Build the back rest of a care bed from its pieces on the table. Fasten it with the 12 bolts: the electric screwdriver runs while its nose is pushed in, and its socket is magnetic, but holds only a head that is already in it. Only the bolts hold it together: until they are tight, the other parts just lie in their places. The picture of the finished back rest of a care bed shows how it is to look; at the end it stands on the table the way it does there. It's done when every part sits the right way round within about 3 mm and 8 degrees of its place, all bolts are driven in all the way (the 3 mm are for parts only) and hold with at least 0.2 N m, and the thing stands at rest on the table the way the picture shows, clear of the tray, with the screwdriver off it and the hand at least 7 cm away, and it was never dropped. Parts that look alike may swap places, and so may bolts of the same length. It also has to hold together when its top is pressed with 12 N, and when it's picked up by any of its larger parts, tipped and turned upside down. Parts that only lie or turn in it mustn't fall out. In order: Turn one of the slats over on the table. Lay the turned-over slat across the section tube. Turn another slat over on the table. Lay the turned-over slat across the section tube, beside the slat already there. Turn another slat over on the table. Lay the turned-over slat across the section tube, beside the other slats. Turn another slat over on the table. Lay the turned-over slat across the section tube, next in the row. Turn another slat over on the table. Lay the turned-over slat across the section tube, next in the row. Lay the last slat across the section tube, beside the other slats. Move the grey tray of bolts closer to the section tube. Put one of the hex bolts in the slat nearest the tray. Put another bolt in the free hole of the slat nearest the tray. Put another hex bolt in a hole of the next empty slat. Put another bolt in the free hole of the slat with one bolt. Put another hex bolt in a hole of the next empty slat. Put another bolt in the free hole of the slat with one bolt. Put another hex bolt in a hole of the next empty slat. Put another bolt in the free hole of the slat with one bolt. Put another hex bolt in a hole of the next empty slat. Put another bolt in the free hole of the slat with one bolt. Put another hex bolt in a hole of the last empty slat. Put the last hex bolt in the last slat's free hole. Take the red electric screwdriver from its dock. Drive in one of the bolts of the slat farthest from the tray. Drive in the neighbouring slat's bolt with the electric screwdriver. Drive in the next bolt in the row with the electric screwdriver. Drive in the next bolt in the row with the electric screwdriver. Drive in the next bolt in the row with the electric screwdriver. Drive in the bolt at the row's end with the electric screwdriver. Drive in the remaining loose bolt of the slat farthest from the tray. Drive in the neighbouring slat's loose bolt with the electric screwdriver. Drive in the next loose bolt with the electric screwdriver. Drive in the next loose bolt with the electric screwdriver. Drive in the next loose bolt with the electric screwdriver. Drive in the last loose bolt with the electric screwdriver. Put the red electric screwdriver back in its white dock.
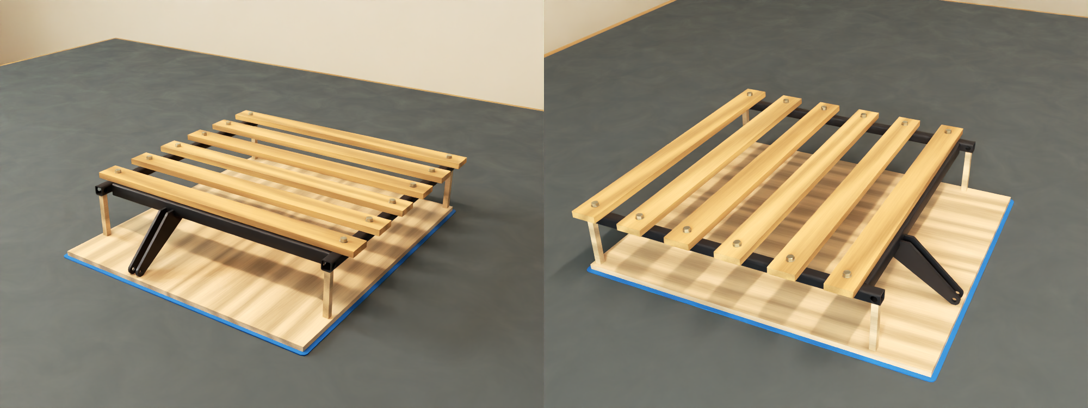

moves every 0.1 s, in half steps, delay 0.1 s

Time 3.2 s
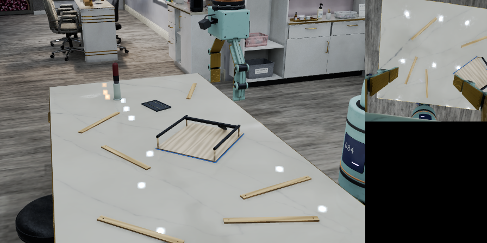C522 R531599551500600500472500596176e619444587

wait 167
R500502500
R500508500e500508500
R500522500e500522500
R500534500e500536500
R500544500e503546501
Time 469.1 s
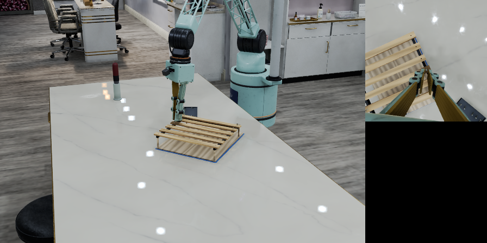C522 R491672691494600494451502587011e542516778

R499430510511508478500
R498420513512510473500
R498418517513510470500
R501418522514508467500
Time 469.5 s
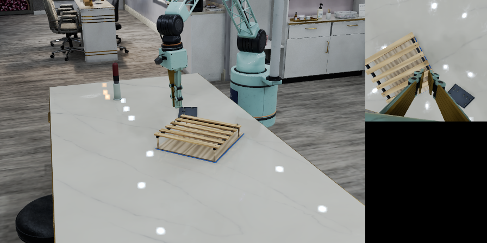C522 R491656693510600501457503590014e539515781

R501422531514508467500
R502432540514510467500
R502452554513510465500
R502474565512510464500
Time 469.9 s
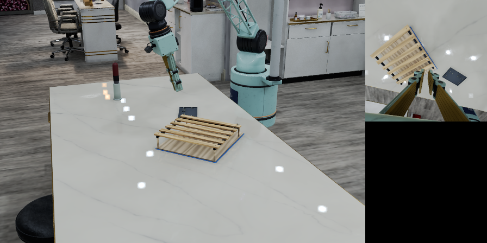C522 R492640701531595508464504593014e531517784

R504504573512510464500
R504528573510510465500
R504550566510508465500
R504560562510508465500
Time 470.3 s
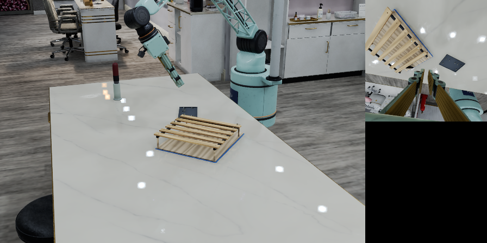C522 R493642717553584510472505596014e520520788

R504564557510508465500
R500564555509508466500
R498566551509510466500
R498568547507510467500
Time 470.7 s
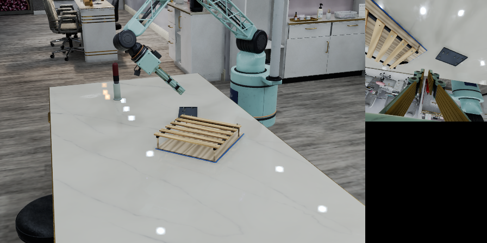C522 R493656729573568511480506598014e506532789

R500572546504508466500
R503574546504508466500
R502574545505508468500
R501570543503508469500
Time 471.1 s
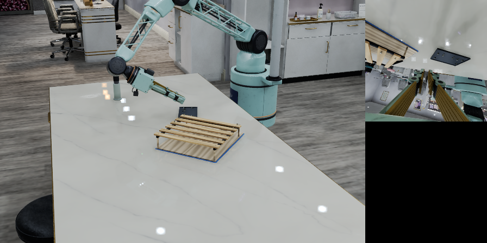C522 R494672739588547507488506599014e490551789

R500566537503508471500
R500562530500506475500
R502546520500504484500
R500528512501502493500
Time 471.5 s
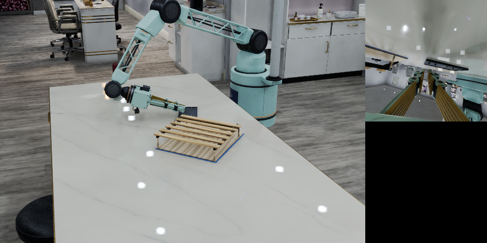C522 R494686747596528503495507600014e477571790

R500510504
R498504501500500500500
hold
hold
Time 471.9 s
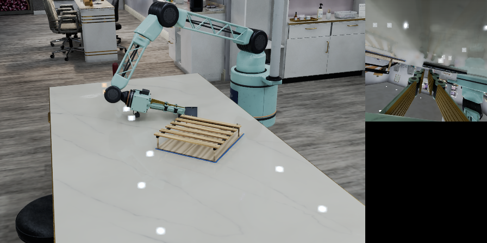C522 R494688748597525502496507600014e474576791

hold
hold
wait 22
R502500499500500500496
R502504499
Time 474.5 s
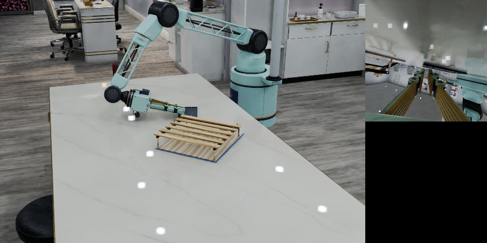C522 R494688748597526502496507600014e474576791

R502508499
R501510497
R502508499
R502508499
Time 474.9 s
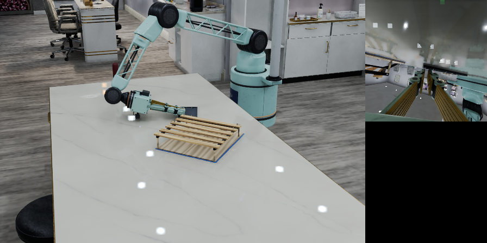C522 R494690747597526502496507600010e474577790

R502506499
R499506498
R499504498
R499504498
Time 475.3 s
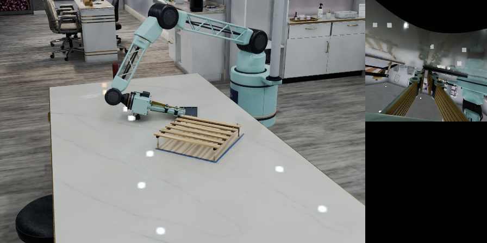C522 R494691747597525502496507600010e474579790

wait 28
R500502500
R500500500
hold
R498500501
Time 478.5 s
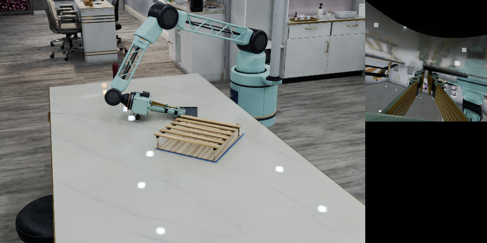C522 R494691747597525502496507600010e474579790

R498504501
R498506501
hold
hold
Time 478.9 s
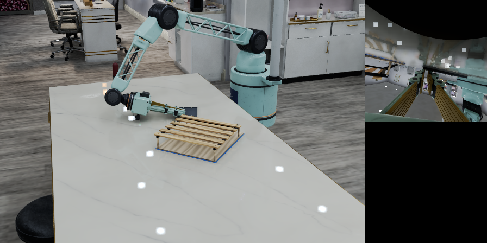C522 R494691747597525502496508600011e474579790

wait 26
R497504499501500502489
hold
hold
hold
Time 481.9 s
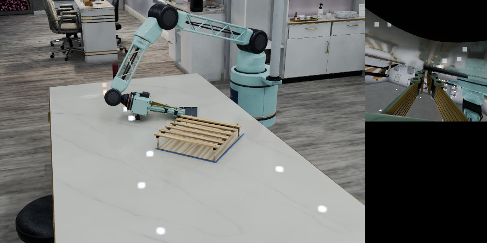C522 R494691747597525502496508600006e473579790

hold
R501500502502500504500
R503494501
R516478496500500509500
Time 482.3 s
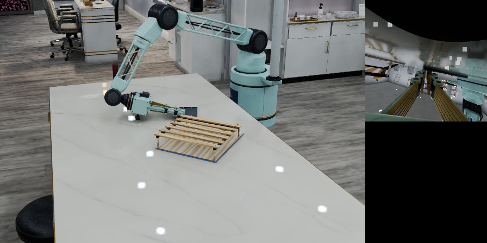C522 R494691747597525502496507600005e474579790

R534460488500502516500
R550450479500502525500
R555450467499502532500
R561452457500504534500
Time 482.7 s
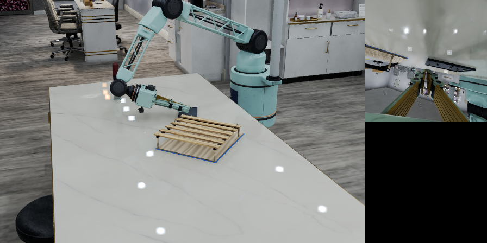C522 R501684745594535500497507600005e481563790

R563456449500504537500
R560460442500504537500
R556462435500504537500
R553464430500506537500
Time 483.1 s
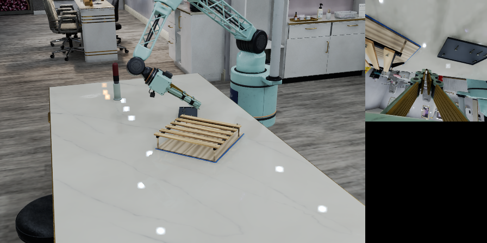C522 R515674734582557498498506600005e502536788

R553466426500506537500
R552470424499506535500
R550472420499506535500
R546472418497506536500
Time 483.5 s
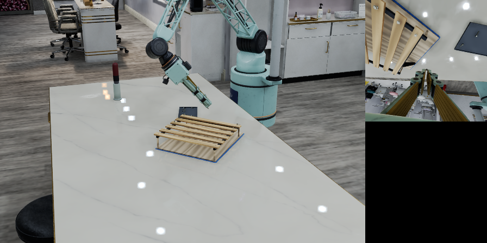C522 R527667717564577496500505600005e525519786

R545474416498504538500
R542478413500506537500
R540484410500506537500
R534492408499504535500
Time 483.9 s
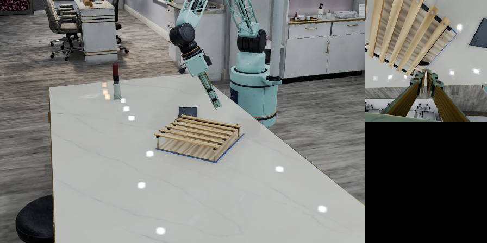C522 R536662699541591495502504600005e546510783

R530498404497504536500
R521504402498506538500
R516510400498506538500
R507520405499504535500
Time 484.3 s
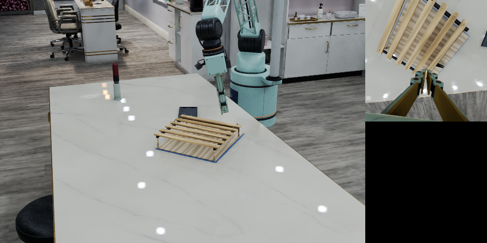C522 R543660678517599496505503600005e562511774

R497530420499502532500
R491532441498502526500
R491528466495502516500
R493520488496500509500
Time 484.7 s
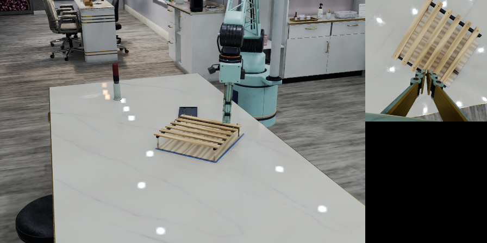C522 R543665660495600498506503600005e571521761

hold
R498504501
hold
hold
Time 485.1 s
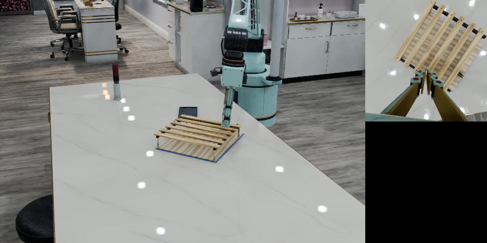C522 R543668658491599496506505600005e572522760

hold
hold
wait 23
R504502500
R512504500
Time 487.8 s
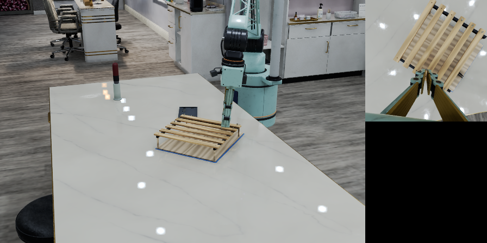C522 R542668658491600496506505600005e572522760

R521506500
R526508497
R526510497
R522512499
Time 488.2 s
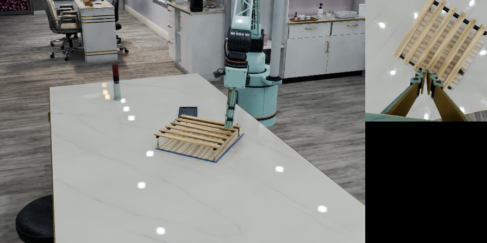C522 R546669658491599496506505600005e574522760

R516512500
R509510500
R503508501
hold
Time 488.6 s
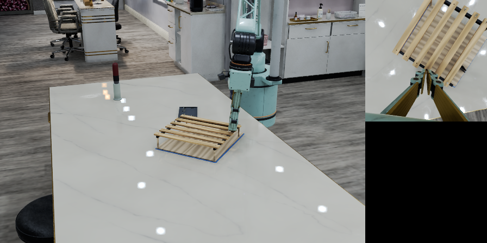C522 R550672658491599496506505600005e576523759

R500502500
hold
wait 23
R502502499
R502504499
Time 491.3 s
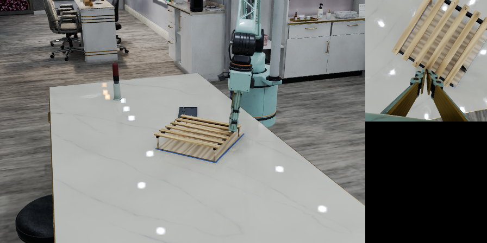C522 R550672658491600496506505600005e576523758

R502506499
R500506500
R500506500
hold
